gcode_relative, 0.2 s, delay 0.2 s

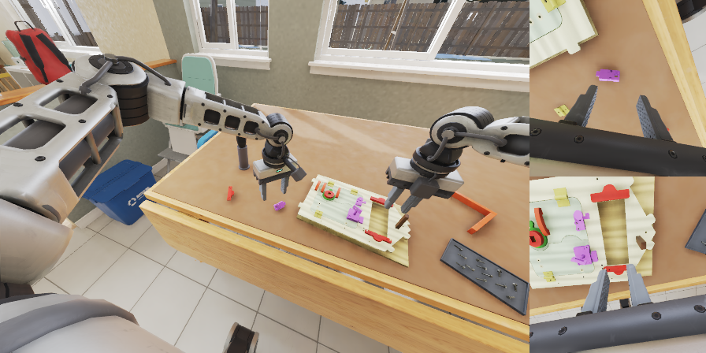R 492 -189 123, 1 1 -100, -5 -100 -1, 26. L 477 126 71, 0 0 -100, -69 72 0, 57. Base. Head 20 42. Camera 119 28 470, 70 25 -67, 34 -94 0

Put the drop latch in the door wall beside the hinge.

T1 G91 G1 X-15.4 Y-13.0 Z-4.5 A-0.1 B0.0 C1.5 S26.0
T2 G91 G1 X0.9 Y-1.8 Z-0.8 A0.0 B0.0 C0.6 S56.8
